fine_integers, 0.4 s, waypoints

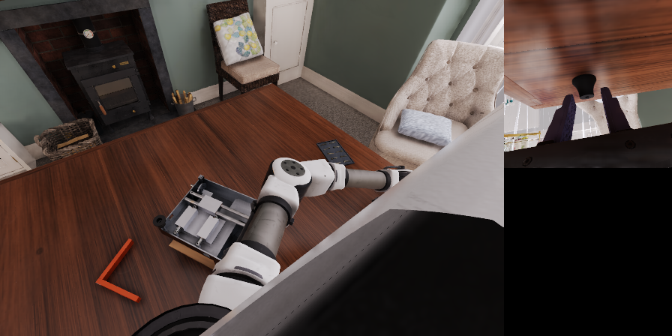R 351 -762 31, 12 -70 -71, 99 16 0, 34. Base. Head -35 48. Camera 234 -45 690, 55 -38 -74, -57 -82 0
35110,-76237,3147,15953,18767,-6560,3423,0,0,0,-6116,8388

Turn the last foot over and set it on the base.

35102,-76256,3107,15957,18773,-6559,923,-4,0,-5,-6026,8388
